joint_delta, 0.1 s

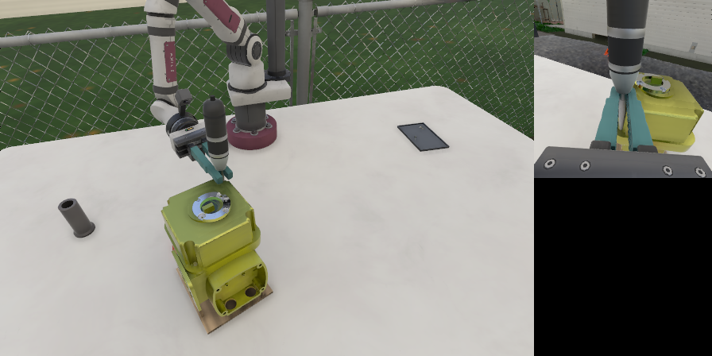R joints 46 38 128 80 91 -15, 432 -124 207, 91 39 -15, 40 -92 2, 10. Camera 866 -125 561, -74 15 -65, 22 97 -4

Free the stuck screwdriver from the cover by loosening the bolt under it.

R511517456428512537490
